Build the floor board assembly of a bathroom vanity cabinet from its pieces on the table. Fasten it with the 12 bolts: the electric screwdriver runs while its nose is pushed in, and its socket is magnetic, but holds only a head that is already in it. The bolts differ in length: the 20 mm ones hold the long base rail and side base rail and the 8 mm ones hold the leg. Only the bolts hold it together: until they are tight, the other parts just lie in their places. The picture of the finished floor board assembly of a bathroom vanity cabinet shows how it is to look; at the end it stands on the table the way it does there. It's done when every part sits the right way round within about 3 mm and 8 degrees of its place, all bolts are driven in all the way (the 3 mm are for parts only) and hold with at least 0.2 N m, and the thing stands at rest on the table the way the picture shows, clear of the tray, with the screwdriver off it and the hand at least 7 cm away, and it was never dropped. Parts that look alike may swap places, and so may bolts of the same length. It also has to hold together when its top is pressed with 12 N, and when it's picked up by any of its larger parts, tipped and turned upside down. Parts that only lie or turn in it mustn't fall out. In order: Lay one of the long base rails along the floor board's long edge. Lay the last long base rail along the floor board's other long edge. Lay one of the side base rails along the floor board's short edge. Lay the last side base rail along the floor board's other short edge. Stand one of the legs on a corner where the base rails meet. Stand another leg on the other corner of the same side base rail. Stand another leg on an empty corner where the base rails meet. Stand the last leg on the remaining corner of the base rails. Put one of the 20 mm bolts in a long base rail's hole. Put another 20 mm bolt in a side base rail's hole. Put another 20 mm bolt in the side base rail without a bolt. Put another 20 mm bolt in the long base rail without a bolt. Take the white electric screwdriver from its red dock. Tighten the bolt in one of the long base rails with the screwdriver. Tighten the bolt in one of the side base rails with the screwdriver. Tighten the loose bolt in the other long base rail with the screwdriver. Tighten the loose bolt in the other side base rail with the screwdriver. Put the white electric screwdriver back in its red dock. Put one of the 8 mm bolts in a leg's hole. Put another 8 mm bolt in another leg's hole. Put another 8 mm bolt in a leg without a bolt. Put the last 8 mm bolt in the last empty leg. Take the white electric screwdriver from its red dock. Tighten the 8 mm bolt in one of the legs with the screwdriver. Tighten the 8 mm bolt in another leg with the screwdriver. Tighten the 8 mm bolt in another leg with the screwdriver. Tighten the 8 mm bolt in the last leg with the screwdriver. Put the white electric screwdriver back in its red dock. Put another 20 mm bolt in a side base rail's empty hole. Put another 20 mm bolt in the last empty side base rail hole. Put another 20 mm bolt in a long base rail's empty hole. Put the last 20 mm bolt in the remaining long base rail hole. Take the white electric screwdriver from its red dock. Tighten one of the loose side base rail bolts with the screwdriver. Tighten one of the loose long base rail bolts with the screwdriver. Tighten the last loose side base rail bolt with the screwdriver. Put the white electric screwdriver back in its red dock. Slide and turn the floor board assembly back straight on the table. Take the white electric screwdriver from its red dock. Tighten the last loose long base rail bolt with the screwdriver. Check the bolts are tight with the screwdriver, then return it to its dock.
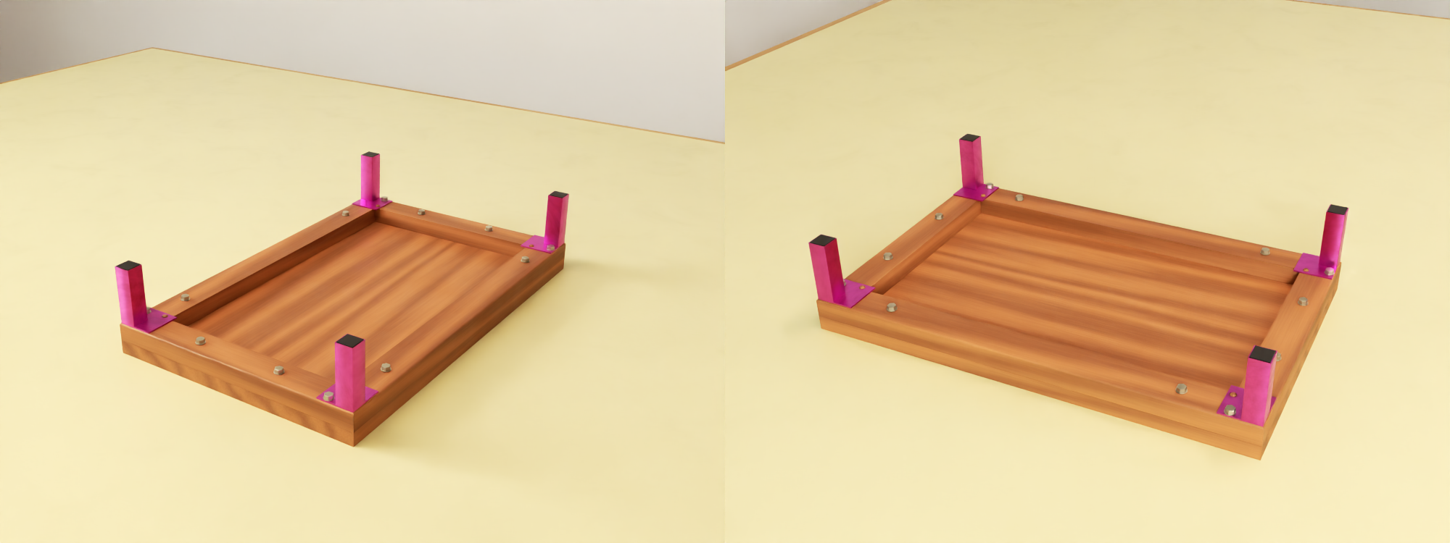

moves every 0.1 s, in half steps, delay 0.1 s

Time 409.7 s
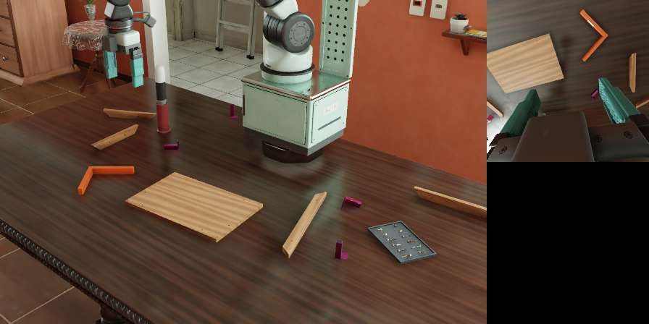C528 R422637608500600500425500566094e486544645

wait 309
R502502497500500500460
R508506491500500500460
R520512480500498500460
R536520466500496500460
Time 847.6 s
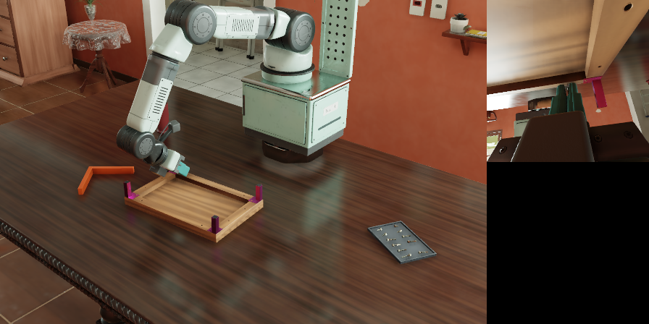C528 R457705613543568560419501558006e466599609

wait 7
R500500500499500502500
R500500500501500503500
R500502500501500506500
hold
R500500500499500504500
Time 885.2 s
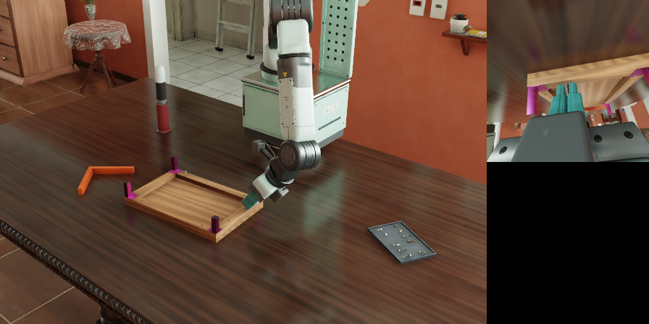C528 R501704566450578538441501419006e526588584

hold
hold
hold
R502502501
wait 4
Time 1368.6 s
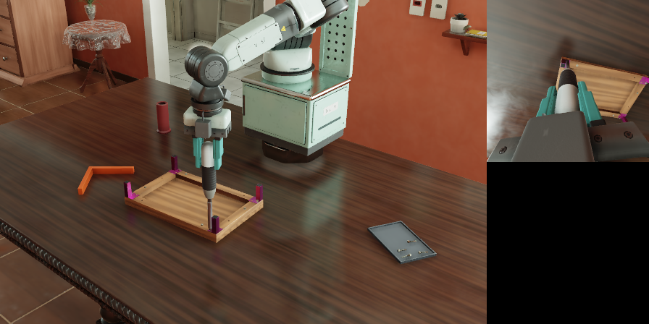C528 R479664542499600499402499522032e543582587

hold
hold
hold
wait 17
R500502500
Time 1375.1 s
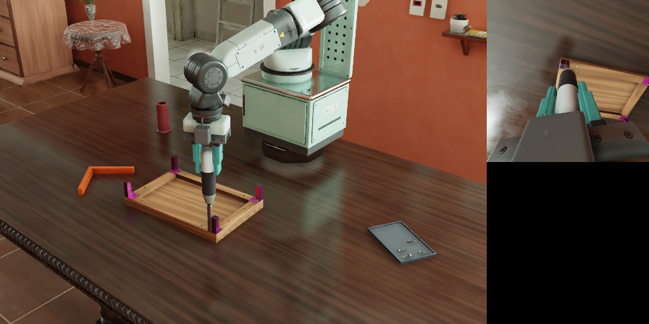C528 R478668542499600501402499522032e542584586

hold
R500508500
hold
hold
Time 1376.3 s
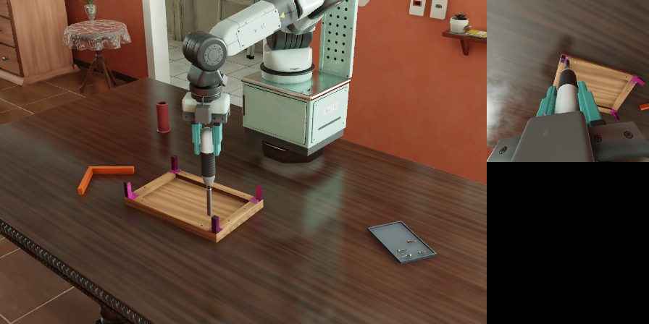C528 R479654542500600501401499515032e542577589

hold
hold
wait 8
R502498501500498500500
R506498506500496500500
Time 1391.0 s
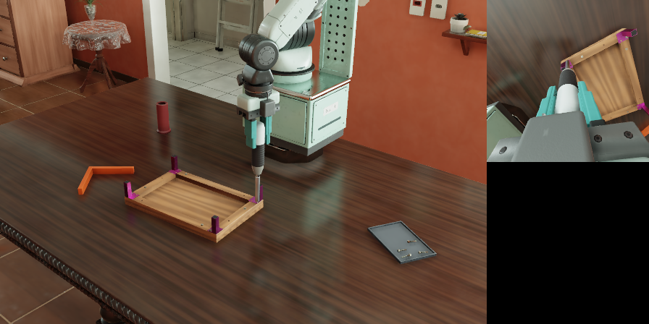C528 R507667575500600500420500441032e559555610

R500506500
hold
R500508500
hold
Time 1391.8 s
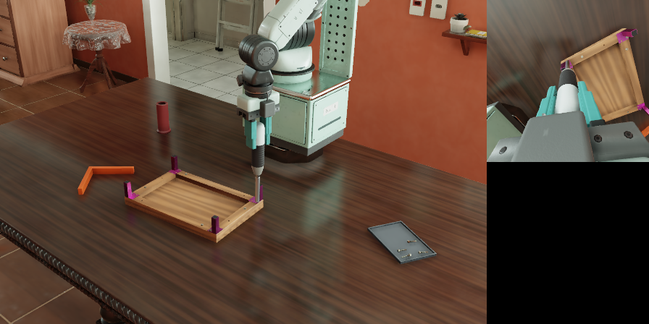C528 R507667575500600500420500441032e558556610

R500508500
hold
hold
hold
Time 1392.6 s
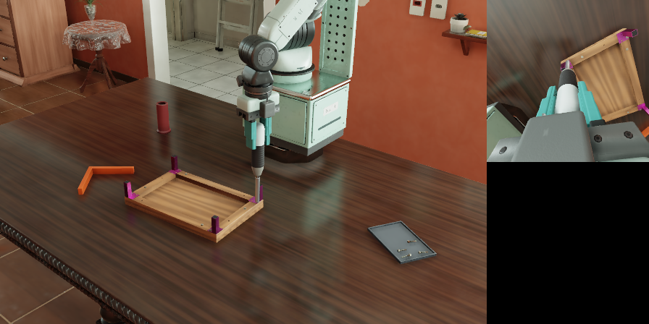C528 R507667575500600500420500441032e558556610

hold
hold
R500506500
hold
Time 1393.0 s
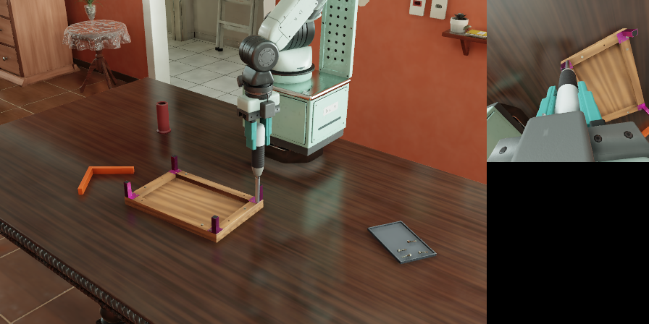C528 R507667575500600500420500441032e558556610

hold
hold
hold
R502508501
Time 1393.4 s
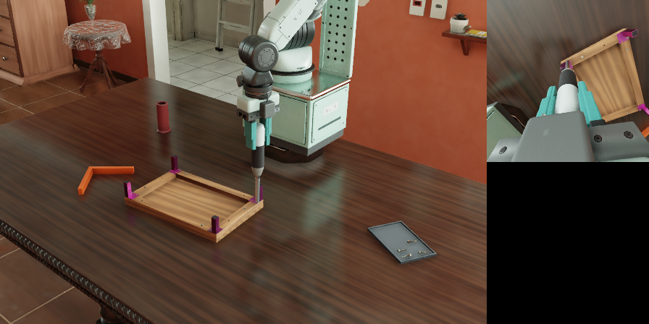C528 R507667575500600500420500440032e558556610

hold
hold
hold
hold
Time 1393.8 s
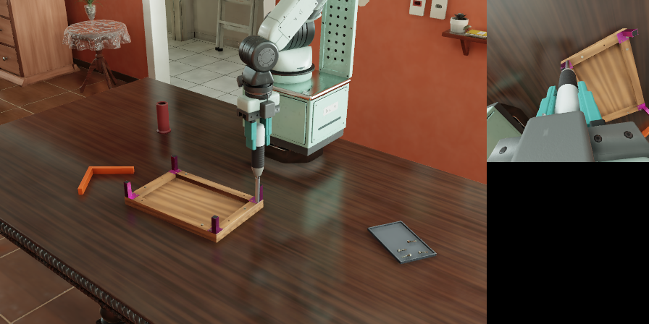C528 R507667575500600500420500441032e558556610

hold
R500504500500494500500
R500494500500490500500
R498458499500490500500
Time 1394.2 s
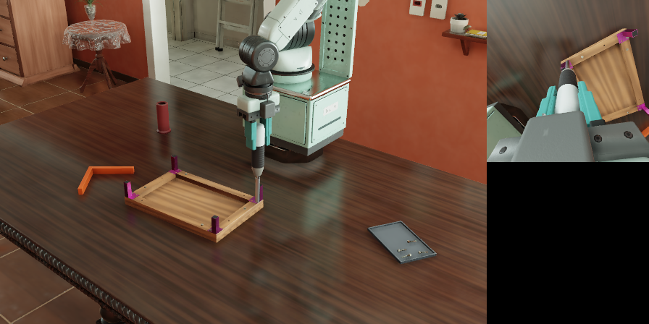C528 R507667575500600500420500439032e558556610

R498420499500492500500
R497418498
R498446499
R500476500
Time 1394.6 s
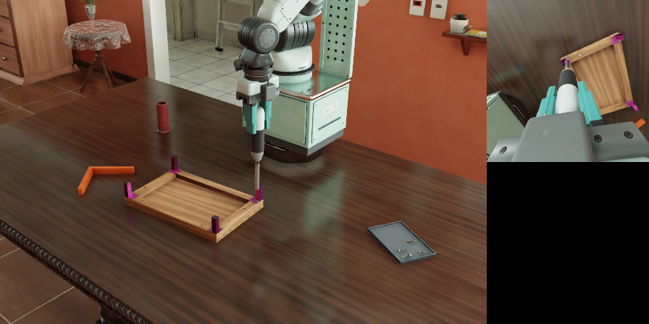C528 R507655575500600500424500435032e559550617

hold
hold
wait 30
R497498501
R486496503
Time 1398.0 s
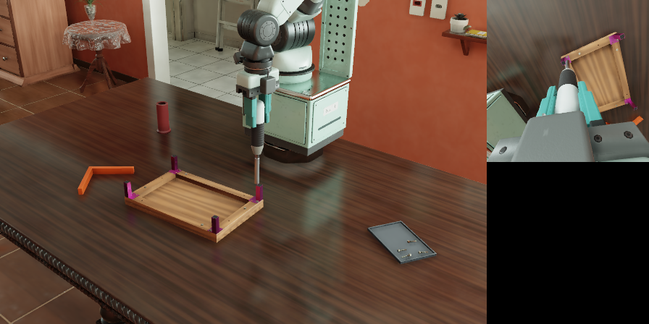C528 R507652575500600500424500435032e559549618

R471494507500502500500
R451492513498504499500
R431490522500506500500
R414490530500506500500
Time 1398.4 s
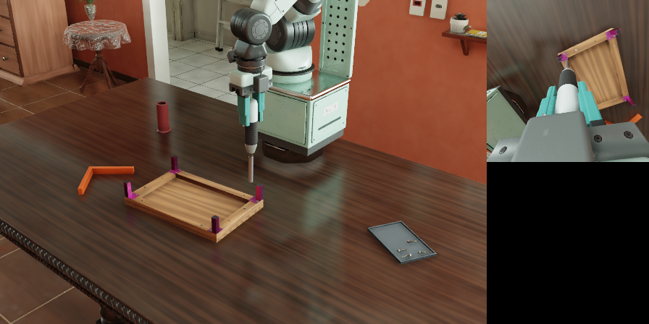C528 R501652576500600500423500436032e556548617

R407490537499506502500
R401488545499506502500
R405486550500506500500
R407484554500508500500
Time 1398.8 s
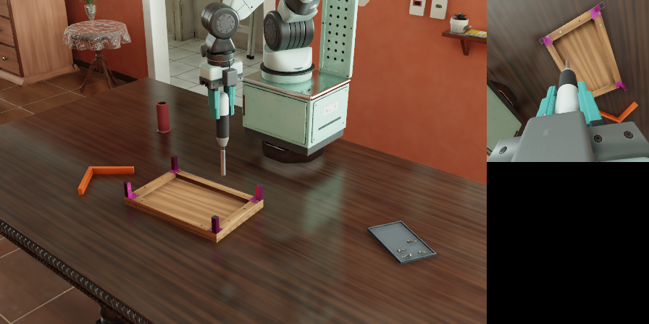C528 R483650584500600499420500439032e545548614

R410484558500508500500
R415486561502506501500
R419488566502506501500
R424486570500508500500
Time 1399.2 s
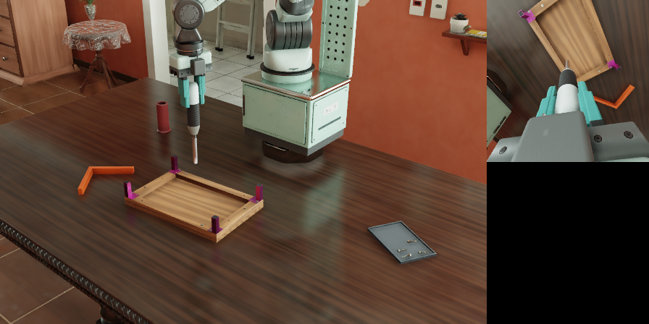C528 R464647596500600500417500444032e532547613

R430484574499508502500
R433482581499508502500
R434482586500506500500
R438484588500506500500
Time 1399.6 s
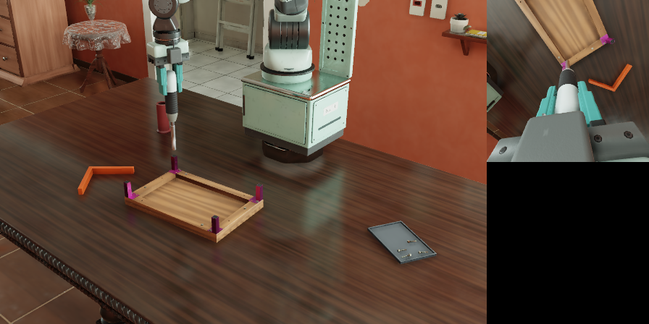C528 R449644611500600499415500448032e521547615

R445488588502506501500
R449488593502508501500
R453486598500508500500
R461484596500506500500
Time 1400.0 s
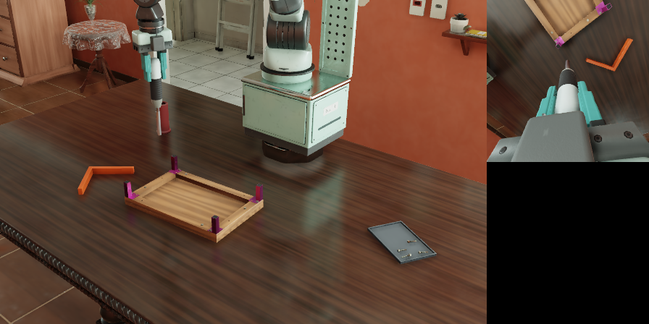C528 R437642630500600500412500452032e509546619

R465484601500506500500
R471486603500508500500e457494541
R478488603500508500500
R484488602502506501500
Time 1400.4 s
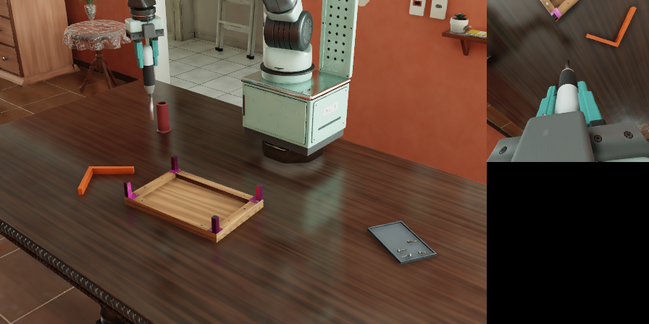C528 R430639651500600499410500457032e499545627

R488488607502506501500
R492488607500506500500
R498488606500506500500
R503486605500508500500
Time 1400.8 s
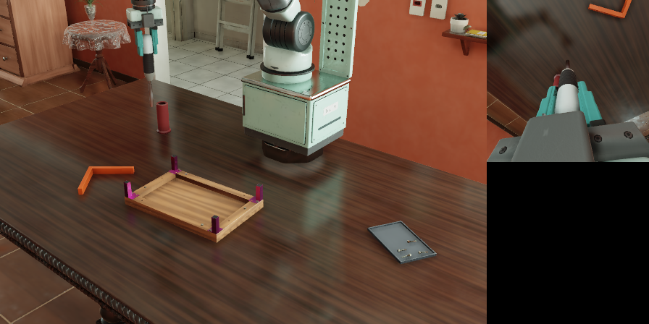C528 R428637673500600499408500461032e491545635

R509486604500508500500
R511492596502506501500
R511500581502504501500
R511512557500504500500
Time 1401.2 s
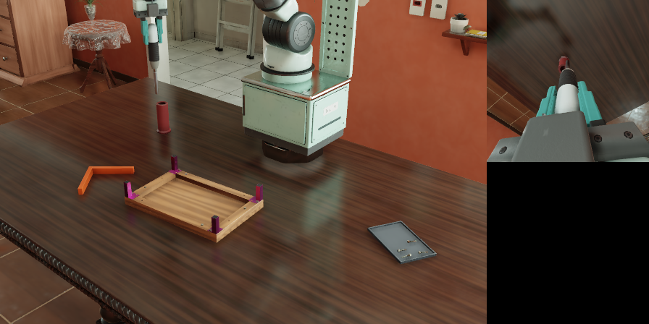C528 R429635694500600500406500465032e485545644

R506520538
R503520517
R501514506
hold
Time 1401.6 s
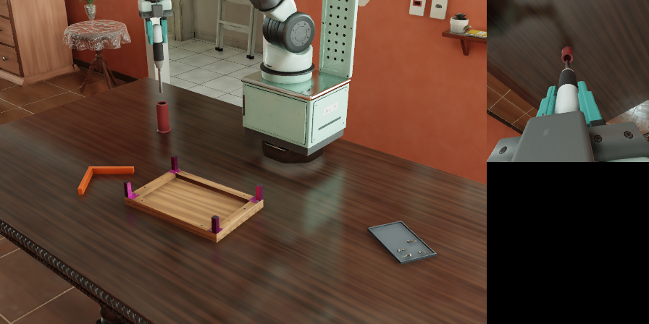C528 R431638703500600499406500467032e481546649

hold
hold
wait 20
R500500500
R500504500
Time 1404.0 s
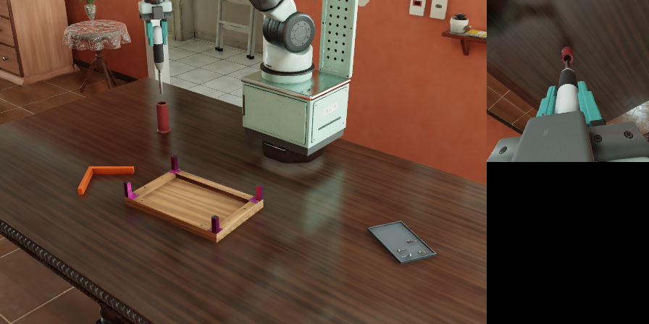C528 R431639703500600500406500467032e480546649

R500510500
R500520500
R500532500
R498546499
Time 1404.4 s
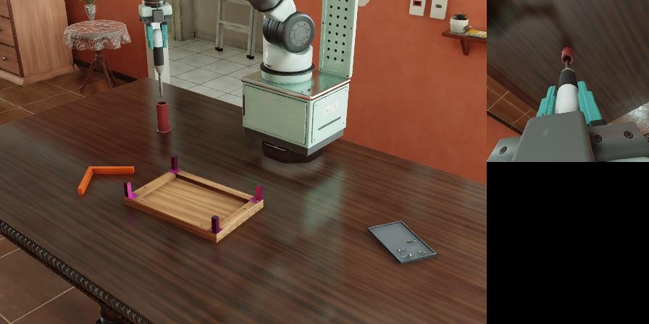C528 R431643703500600500406500467032e479547649

R497556498
R501568498
R504572501
R503568502
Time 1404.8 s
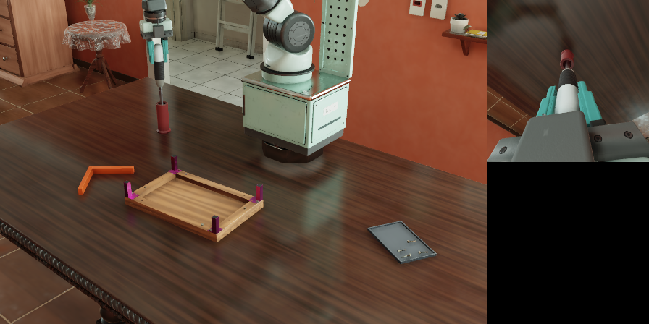C528 R431656703500600500406500467032e473552649

R503558502
R502544501
R500534500
R498522499
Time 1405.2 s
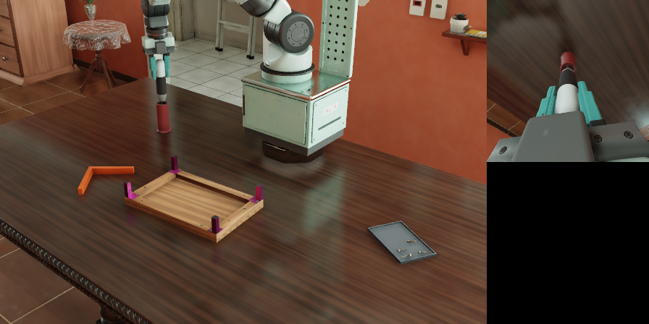C528 R431667703500600499406500467032e467557651

R500514500
R500508500
R498504499
hold
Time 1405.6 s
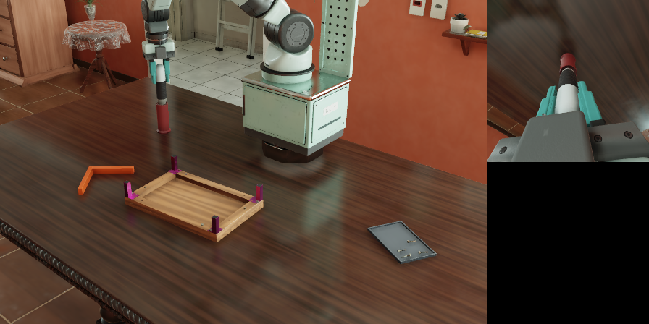C528 R431671703500600499406500467032e465559651

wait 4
R500500500500500500518
hold
hold
hold
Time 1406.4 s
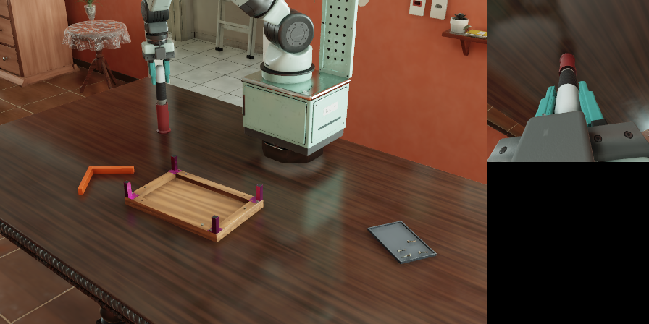C528 R431671703500600500406500467042e464560651

hold
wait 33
R500490500
R502478501
R500458500
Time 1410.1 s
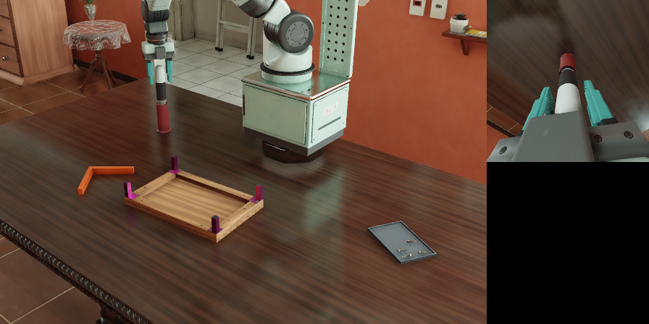C528 R431670703500600499406500467050e465559651

R498442499
R498428496
R495426490500498500500
R487440472498494499500
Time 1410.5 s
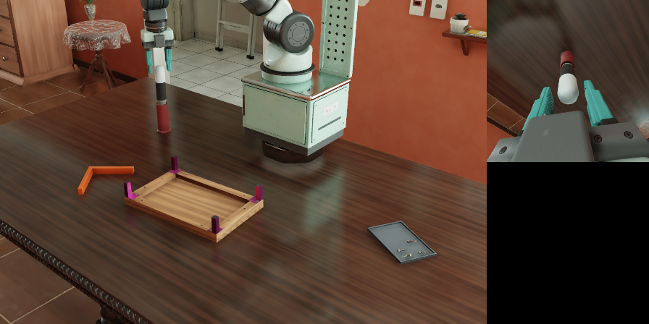C528 R431659703500600499406500467050e470554649

R477462454497490498500
R470488433495486497500
R468508414493484496500
R468520403492482495500
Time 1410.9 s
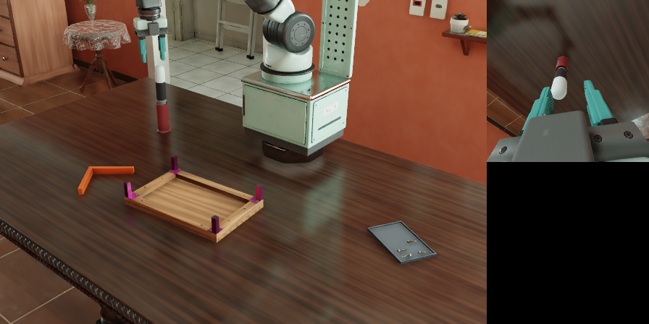C528 R427650694501600498408500461050e475551645

R470522397491480496500e499512473
R475520395491480496500
R478518395493482496460
R483520394493482496500
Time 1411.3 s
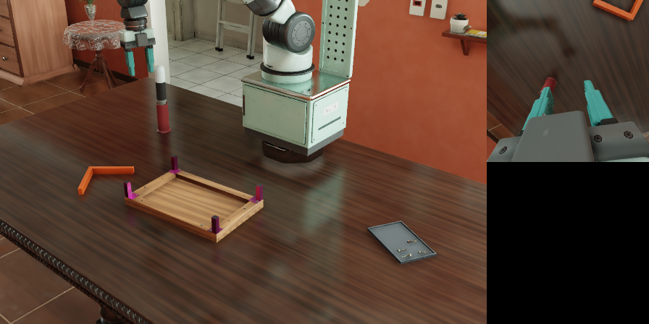C528 R420654673505600492414500449050e475554639

R490520395492482497500
R497522395492482495500
R502522391492482495500
R507522395493482496500
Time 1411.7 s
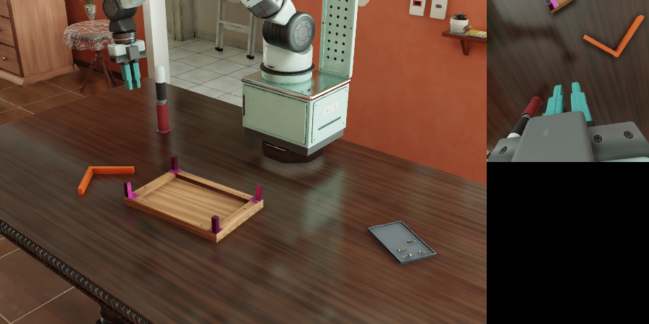C528 R418659651510599488421501438010e476558631

R513522396493482496500
R514520394494482494500
R517520394494482494500
R520520396494482494500
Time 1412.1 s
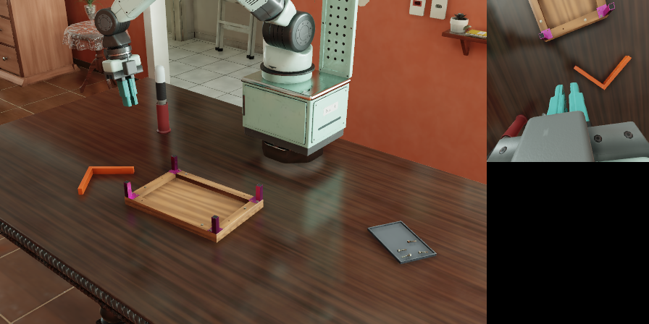C528 R420663629515598486430501428010e477561624

R525520399494484494500
R532520404494484494500
R540520402494484494500
R545518405494484494500
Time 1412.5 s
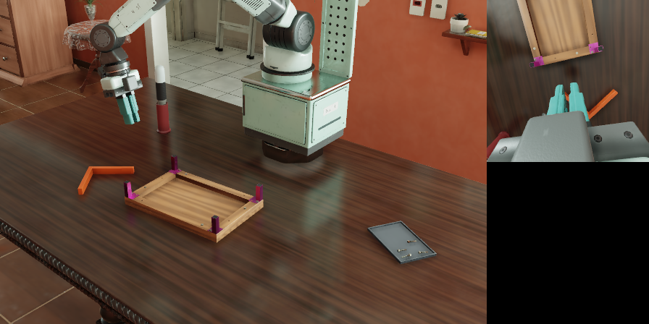C528 R425667608522596485440501420010e480566616

R550518406494484494500
R552520410494484494500
R556522410495482492500
R561522411495482492500
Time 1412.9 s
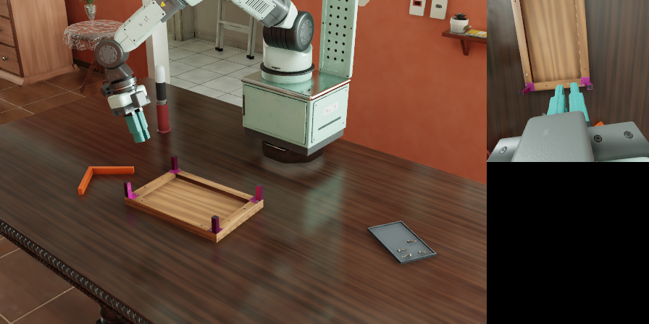C528 R435671589528595484449500414010e484569609

R562520416496484495500
R566516417496484495500
R571514420497484493500
R575516422497484493500
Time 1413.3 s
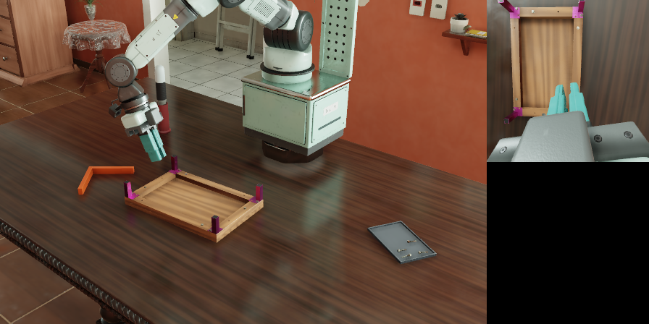C528 R447676571534593486460500408010e489573603

R576518428497486493500
R579518430497484493500
R583518435498484492500
R587518437498484492500
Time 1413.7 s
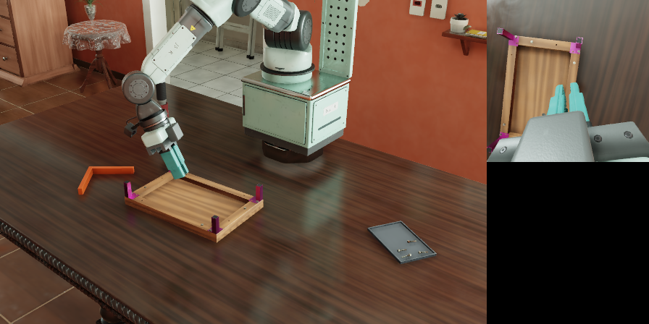C528 R463679555540591488471500404010e496578596

R587518444497486493500
R593518446497484493500
R593514449497484493500
R597514451498484492500
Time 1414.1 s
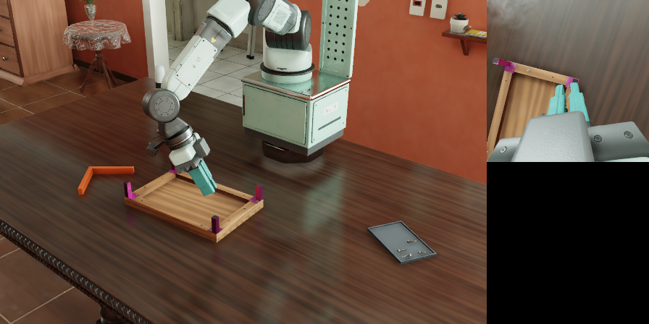C528 R481683543545589492482500402010e503582591

R597516454500486493500
R597518458500486493500e533522483
R598518459500486493500
R601516463499486494500
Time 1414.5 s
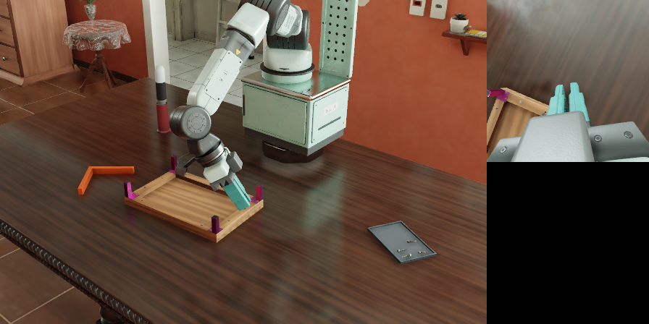C528 R502686533551586497493501400010e511586587

R603518470499486494500
R607520475498486492500
R605520482500486493500
R604516487500486493500
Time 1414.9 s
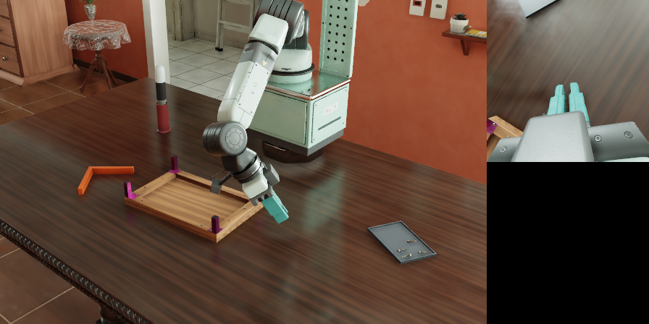C528 R523690526555584502503500400010e520592583

R609516487500484493500
R606516491500486493500
R604516494500486493500
R608516499502486494500
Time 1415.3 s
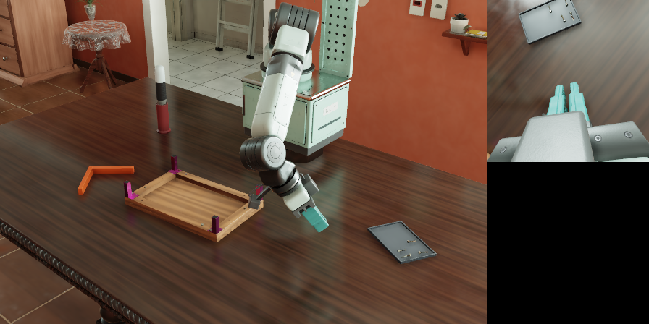C528 R545694524558581508514500401010e529597581

R606514502502486494500
R604514508502486494500
R602514512502486494500
R600516515502486494500
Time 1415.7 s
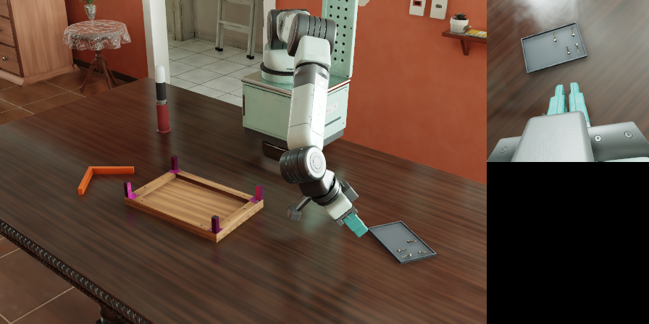C528 R567697524560578515524500403010e539602580

R593516515502488494500
R574522515502490494500
R557526511501492496500
R532530506
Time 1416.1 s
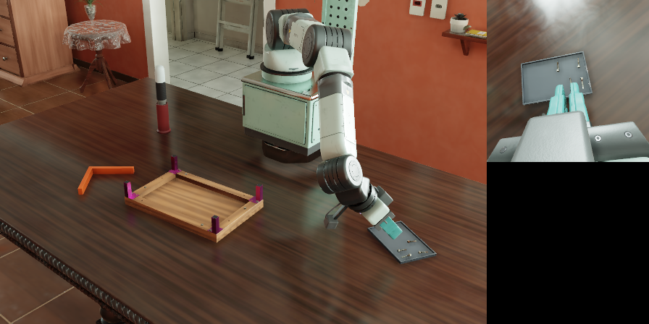C528 R586701527562575522533500406010e548608580

R513528502
R502522501
R500514500
R500506500
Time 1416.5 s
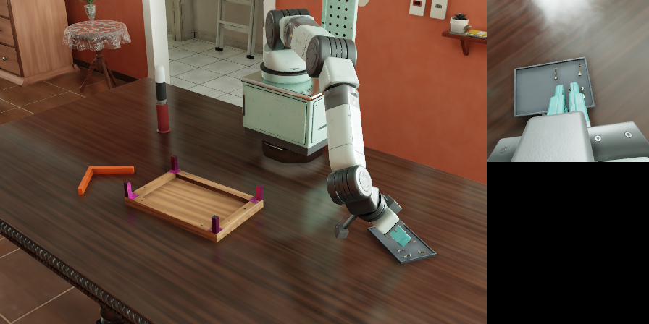C528 R590706528562575523535500406010e550614580

hold
R500500500
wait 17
R500504500
R500510500
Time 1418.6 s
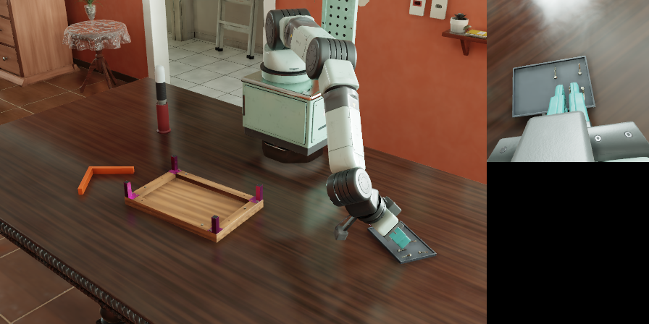C528 R590707528562575523535500406010e549615580

R500514500
R501516498
R501514498
R500510500
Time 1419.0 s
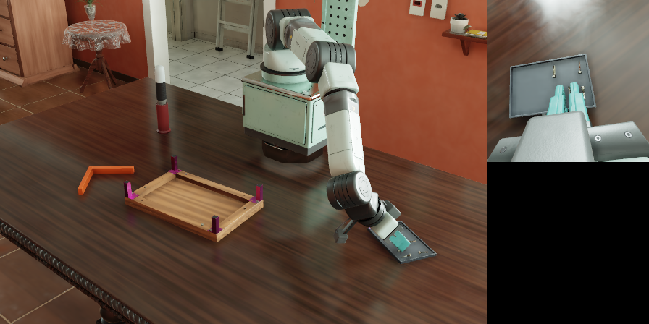C528 R590710528562575523535500406010e549617580

R500506500
R500506500
hold
hold
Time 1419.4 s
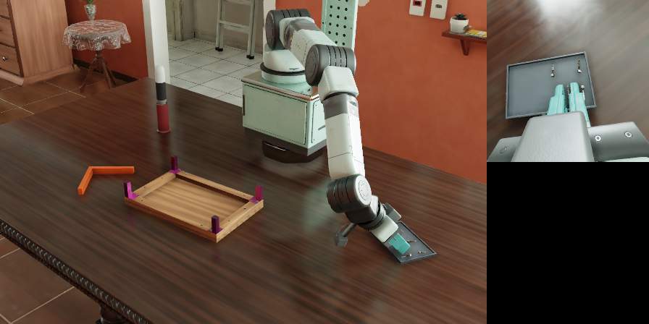C528 R590711528562575523535500406010e549619580

R498500499500500500497
R500500500500500500497
hold
R500500500500500500497
